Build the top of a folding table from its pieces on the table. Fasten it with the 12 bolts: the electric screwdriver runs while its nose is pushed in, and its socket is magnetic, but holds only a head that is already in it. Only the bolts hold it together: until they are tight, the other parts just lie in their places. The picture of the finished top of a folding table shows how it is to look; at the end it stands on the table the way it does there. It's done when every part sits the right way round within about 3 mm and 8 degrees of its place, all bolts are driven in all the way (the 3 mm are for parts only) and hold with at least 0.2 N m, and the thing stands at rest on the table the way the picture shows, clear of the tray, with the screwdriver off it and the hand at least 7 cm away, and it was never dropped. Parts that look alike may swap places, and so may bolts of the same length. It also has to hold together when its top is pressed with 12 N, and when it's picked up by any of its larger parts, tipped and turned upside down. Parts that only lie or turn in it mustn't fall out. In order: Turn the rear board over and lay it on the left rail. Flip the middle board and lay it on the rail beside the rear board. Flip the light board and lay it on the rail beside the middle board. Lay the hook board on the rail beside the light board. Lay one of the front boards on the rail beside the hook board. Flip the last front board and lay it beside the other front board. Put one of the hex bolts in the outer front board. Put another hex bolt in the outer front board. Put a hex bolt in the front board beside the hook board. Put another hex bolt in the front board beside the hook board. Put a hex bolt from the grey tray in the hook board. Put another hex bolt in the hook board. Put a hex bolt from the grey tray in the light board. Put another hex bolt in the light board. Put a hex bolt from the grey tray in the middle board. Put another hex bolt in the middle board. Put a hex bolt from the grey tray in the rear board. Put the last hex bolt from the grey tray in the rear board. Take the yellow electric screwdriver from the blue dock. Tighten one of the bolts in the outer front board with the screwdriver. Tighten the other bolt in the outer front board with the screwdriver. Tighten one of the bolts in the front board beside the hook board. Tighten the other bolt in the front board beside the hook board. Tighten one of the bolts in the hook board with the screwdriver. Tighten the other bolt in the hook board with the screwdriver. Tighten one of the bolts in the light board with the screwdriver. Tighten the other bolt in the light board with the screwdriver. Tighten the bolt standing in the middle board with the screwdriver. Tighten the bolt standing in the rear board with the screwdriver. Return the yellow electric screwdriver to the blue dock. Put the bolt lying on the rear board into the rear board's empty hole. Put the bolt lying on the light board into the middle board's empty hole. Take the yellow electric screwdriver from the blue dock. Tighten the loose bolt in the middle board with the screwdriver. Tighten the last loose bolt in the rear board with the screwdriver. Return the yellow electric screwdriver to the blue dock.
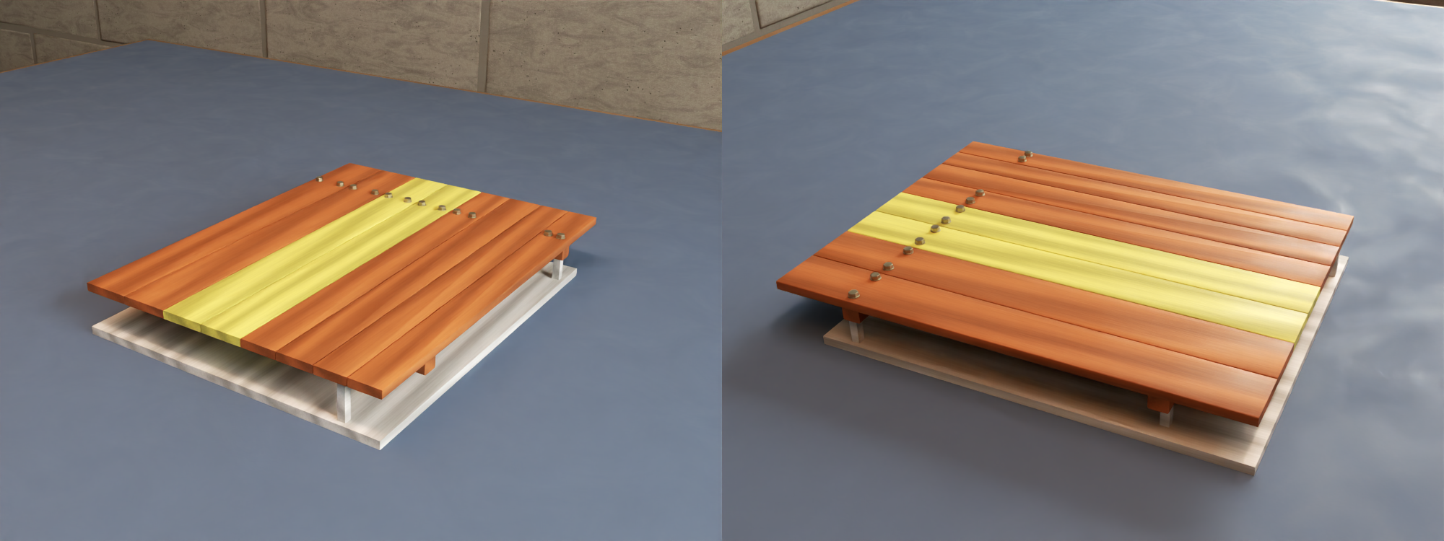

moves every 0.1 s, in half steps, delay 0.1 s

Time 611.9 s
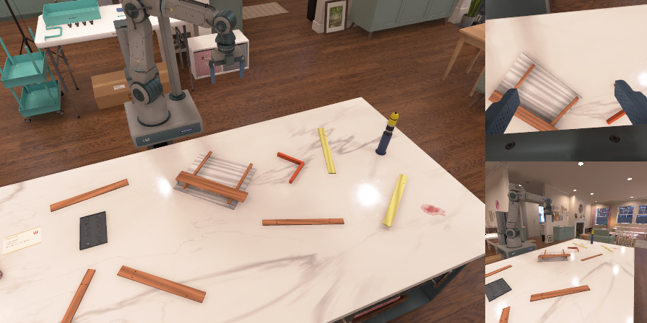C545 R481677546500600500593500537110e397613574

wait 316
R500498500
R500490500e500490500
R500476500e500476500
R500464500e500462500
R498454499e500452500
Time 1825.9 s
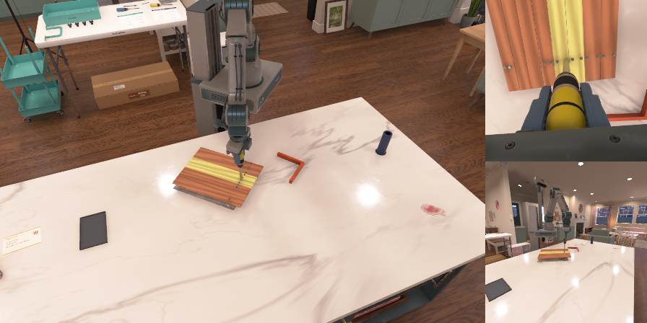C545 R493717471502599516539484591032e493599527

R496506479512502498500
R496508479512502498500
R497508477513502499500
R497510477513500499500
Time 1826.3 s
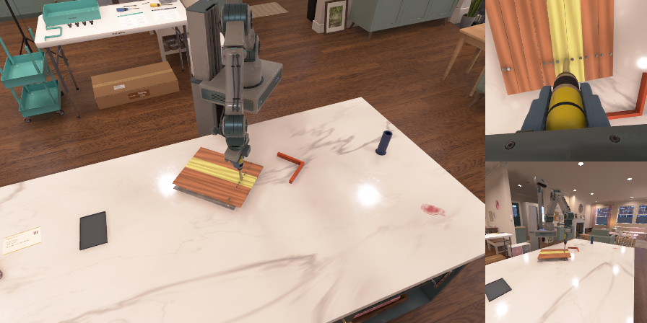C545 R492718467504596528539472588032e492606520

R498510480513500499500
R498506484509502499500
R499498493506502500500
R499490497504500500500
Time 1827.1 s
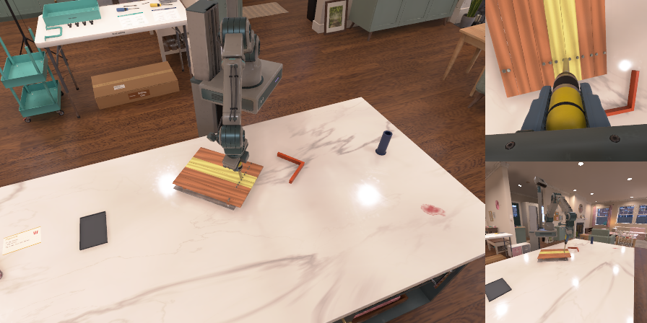C545 R492716464506592538540463584032e491615515

R504474521474496505500
R505474524470498505500
R505474524467498506500
R505478524470498505500
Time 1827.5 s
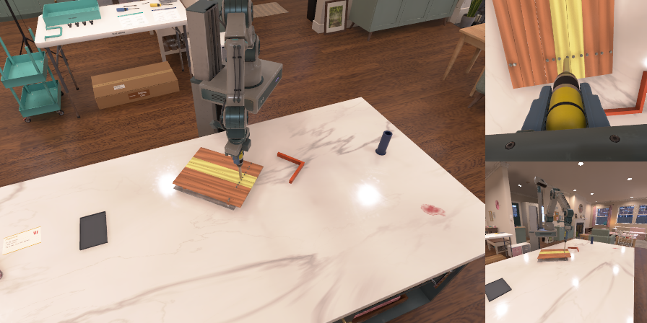C545 R492712468502598519539482590032e493602524

R504482521472498504500
R504488517479500504500
R503492510488500502500
hold
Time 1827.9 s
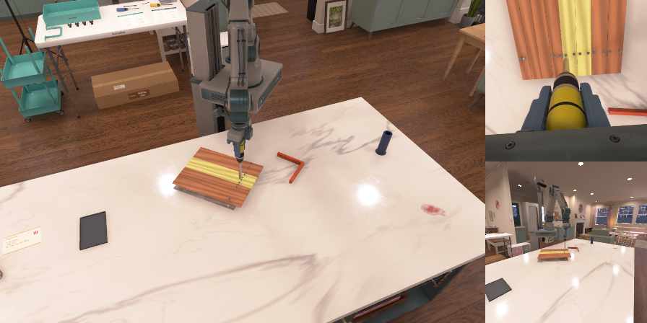C545 R493709472499600501539500592032e495591535

hold
hold
hold
hold
hold
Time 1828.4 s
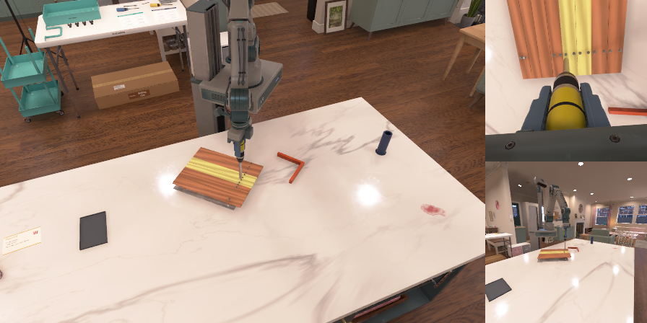C545 R493709472499600501539500592032e495590536

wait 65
R499500502
R497512503
R494526504499500502500
R492528503
R497516501
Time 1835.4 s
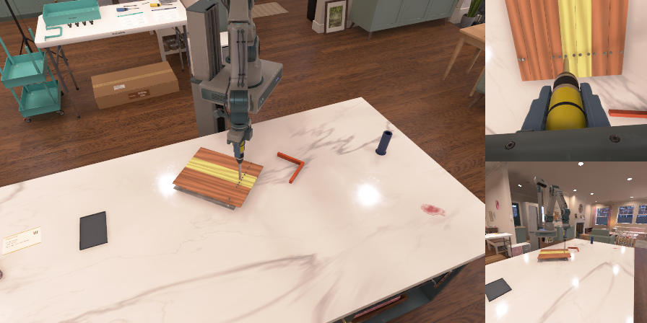C545 R493711472499600501539500592032e495591535

hold
hold
hold
hold
hold
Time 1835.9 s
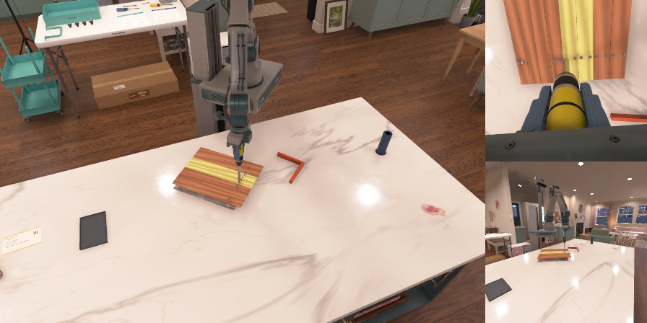C545 R492714473498600500539500592032e495592534

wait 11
R499502502
R499506502
R500510500
R500510500
R500510500
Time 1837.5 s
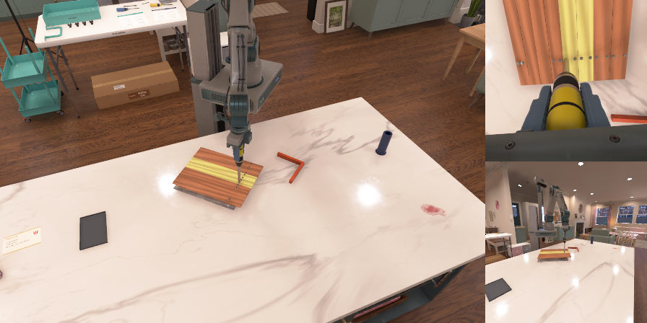C545 R492715473499600500539500592032e495593533

hold
hold
hold
R499506502
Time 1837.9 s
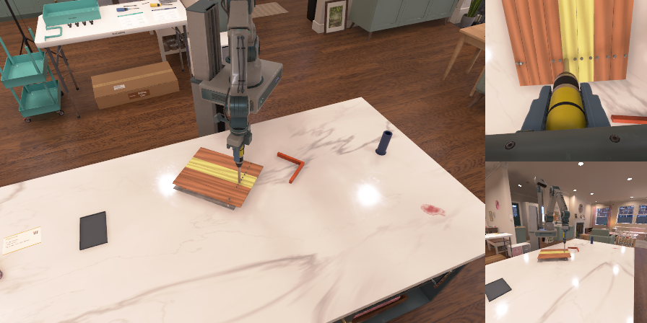C545 R492716473499600501539500592032e495593532

hold
R500508500
hold
hold
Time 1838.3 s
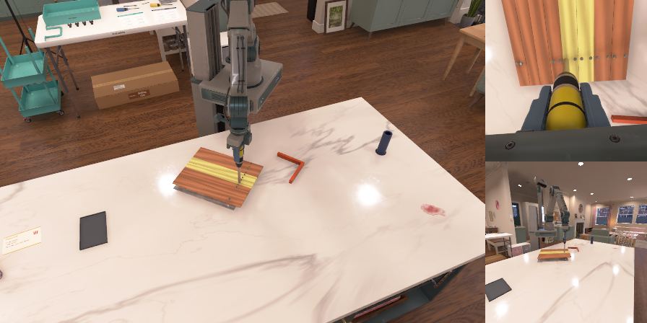C545 R492716473499600500539500592032e494593532

hold
hold
R500508500
hold
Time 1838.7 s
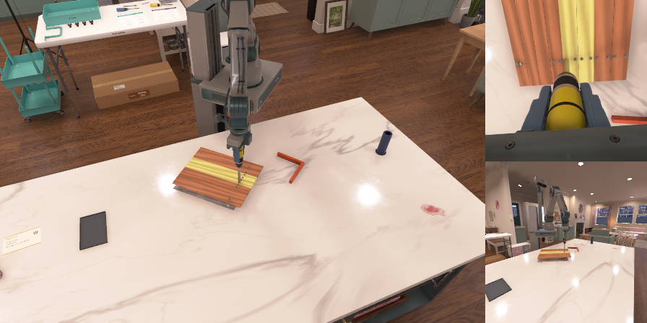C545 R492716473499600500539500592032e495593532

hold
hold
R499508502
hold
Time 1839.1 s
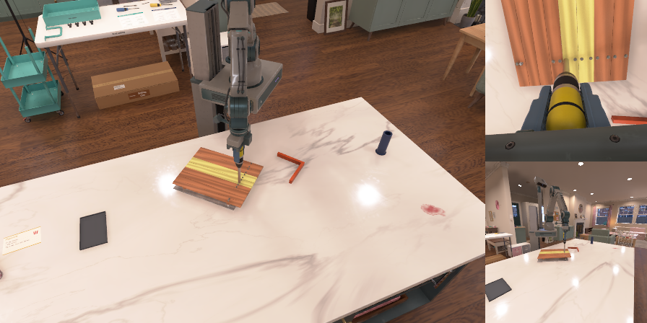C545 R492716473499600501539500592032e495594532

hold
R500506500
hold
R500508500
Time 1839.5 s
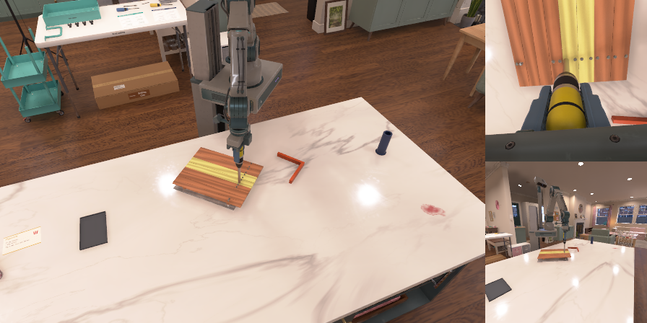C545 R492717473499600500539500592032e494594532

hold
hold
hold
R500508500
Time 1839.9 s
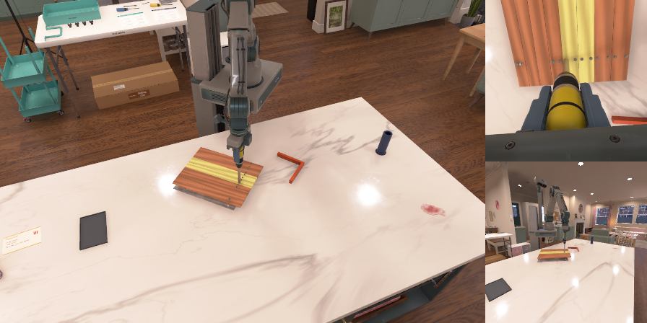C545 R492717473499600500539500592032e494594532

hold
hold
hold
R500508500
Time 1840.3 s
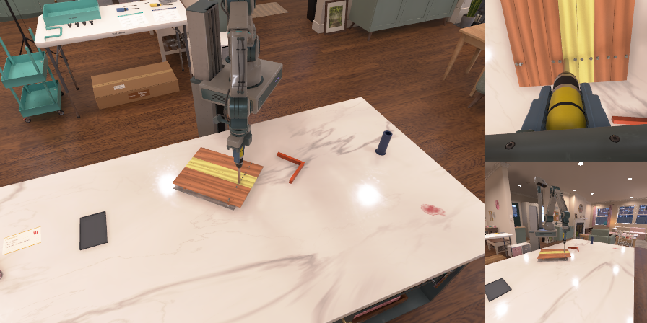C545 R492717473499600500539500592032e495594532

hold
hold
hold
R500508500
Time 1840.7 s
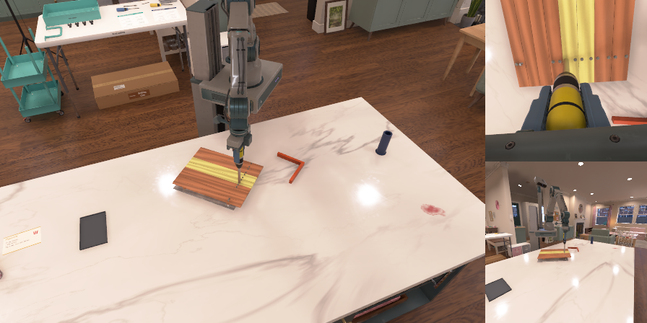C545 R492717473499600501539500592032e495594532

hold
hold
hold
R499508502
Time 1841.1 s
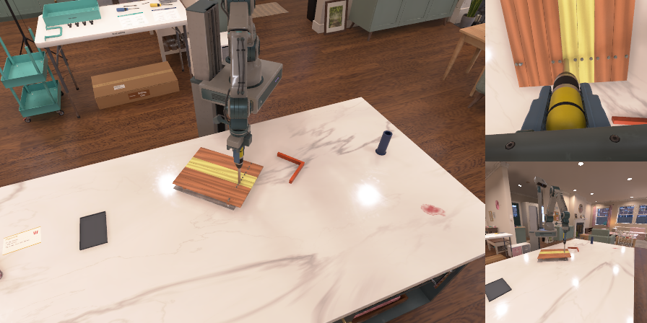C545 R492717473499600501539500592032e495594532

hold
R500508500
R500508500
hold
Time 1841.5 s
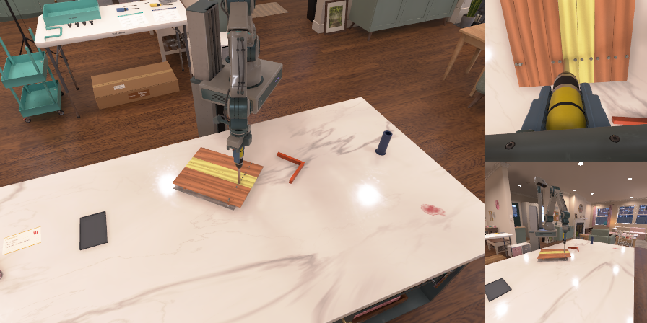C545 R492717473499600500539500592032e494594532

hold
hold
R500508500
hold
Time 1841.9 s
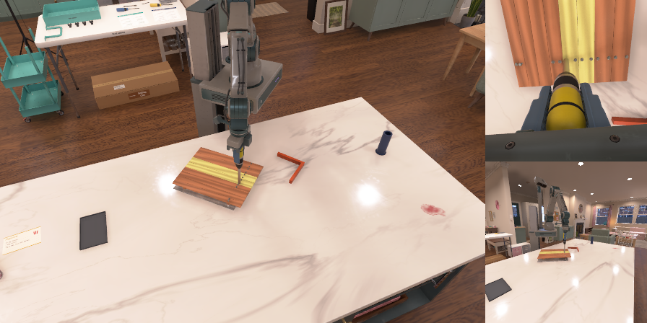C545 R492717473499600500538500593032e494594532

hold
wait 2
R500510500
hold
R500508500
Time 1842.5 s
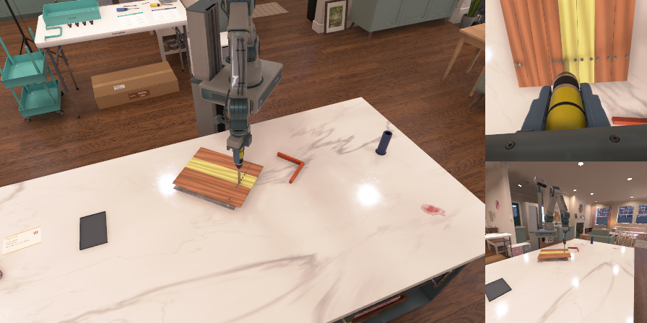C545 R492718473499600500538500592032e494594531

hold
hold
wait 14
R501506503
R500498506497500501500
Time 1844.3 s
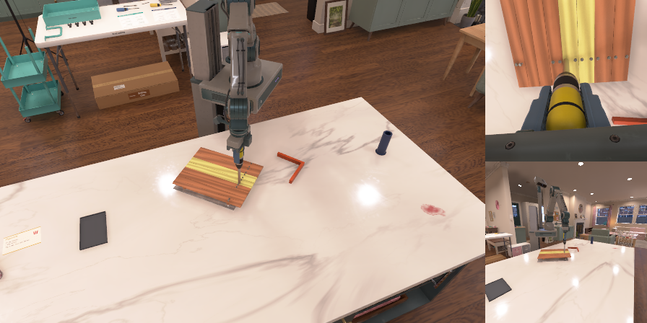C545 R492718473499600500539500592032e494594531

R497494512496500500500
R496496520492500499500
R496498524490500498500
R496500524489502500500
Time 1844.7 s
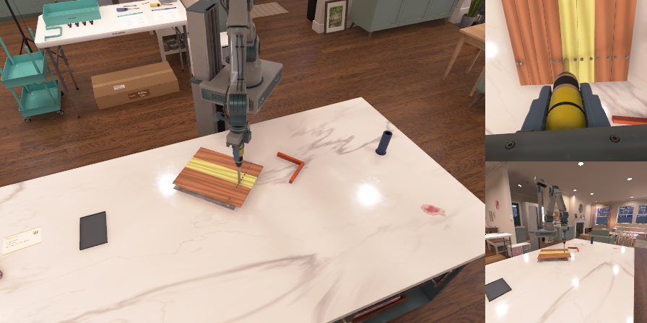C545 R492717475500600494538506592032e494592535

R496502524489502500500
R496502524487500499500
R495504524487500499500
R497504523489502500500
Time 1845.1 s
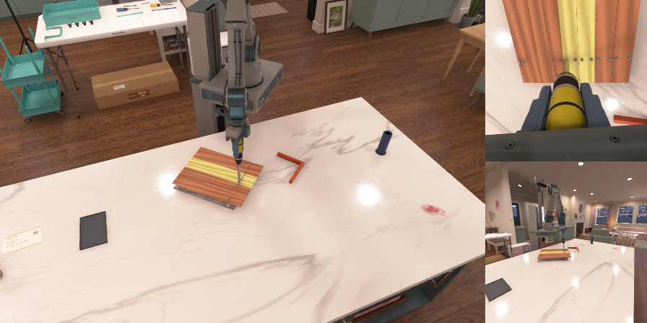C545 R491717479501598482539516591032e493588540

R498506521489502500500
R498506521487502499500
R498506521487502499500
R498508521487502499500
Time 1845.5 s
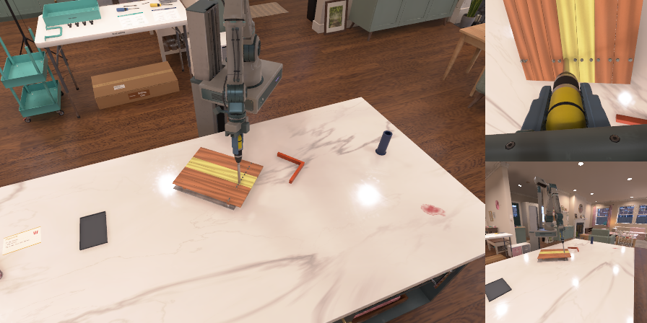C545 R491718484502595470541526588032e491585543

R499506519489502500500
R499498513492502499500
R498488504496500498500
R499482502498500499500
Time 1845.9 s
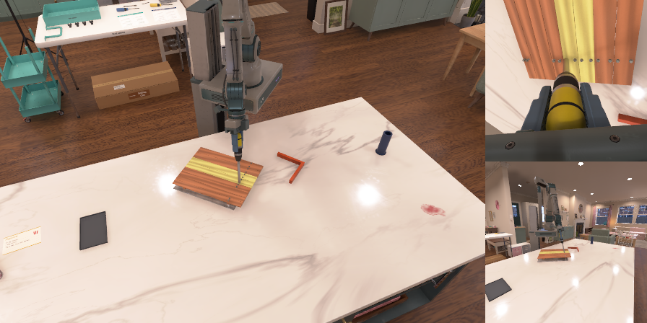C545 R491719487503593463542533585032e489585545

R499480497499500502500
R500482485510500502500
R500480468519498501500
R500476457525496502500
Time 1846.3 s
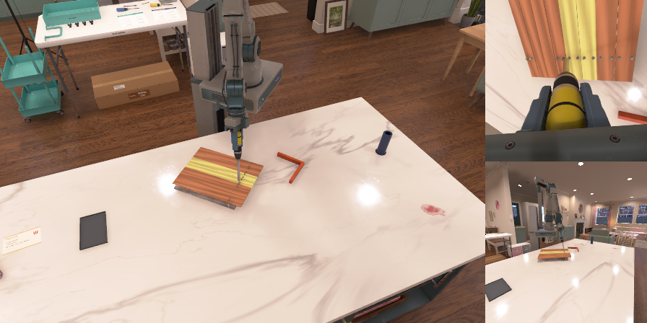C545 R491715485502594467541530586032e489583547

R502476453529496503500e525516471
R503478451531498504500
R505480450531498504500
R502482458526500504500
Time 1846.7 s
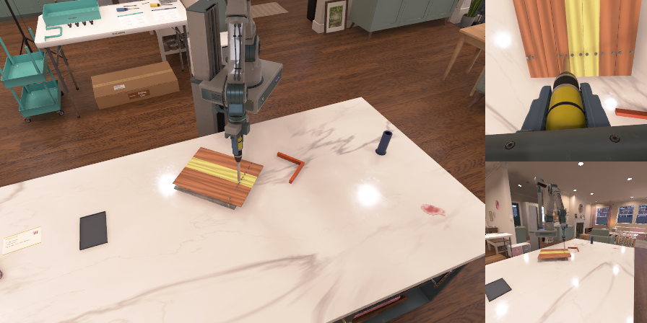C545 R491711475501599488539511591032e493586542

R505486467523500503500
R503492482
hold
hold
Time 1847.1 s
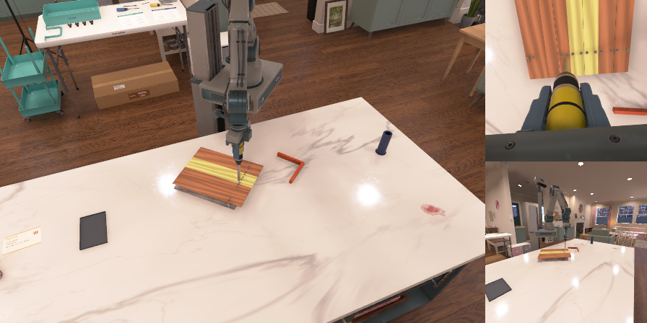C545 R492708469499600501539500592032e495592534

hold
hold
hold
hold
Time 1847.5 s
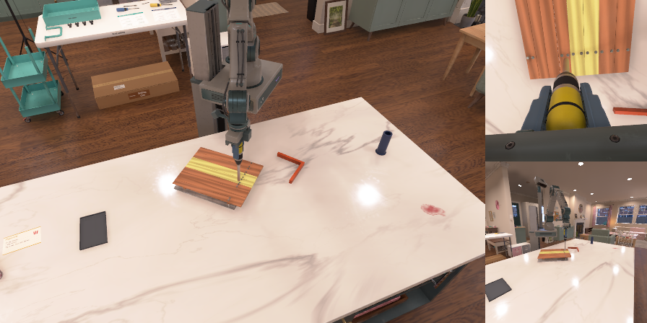C545 R492708469499600501539500592032e495591534

hold
hold
hold
hold
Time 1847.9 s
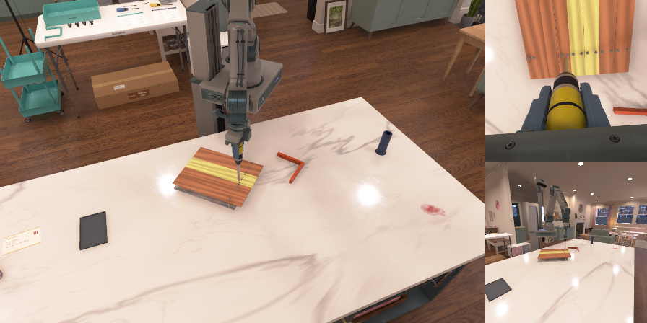C545 R492708469499600500539500592032e495591534

hold
hold
hold
hold
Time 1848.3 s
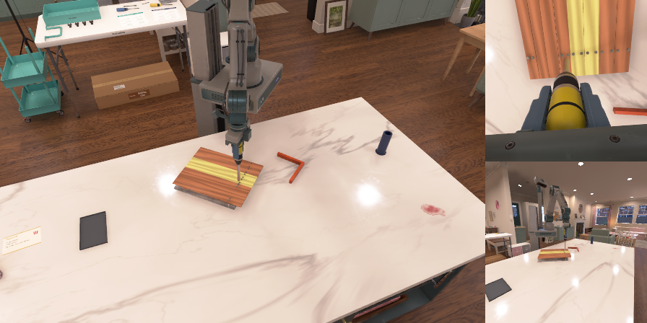C545 R492708469499600500539500592032e495591534

hold
hold
hold
hold
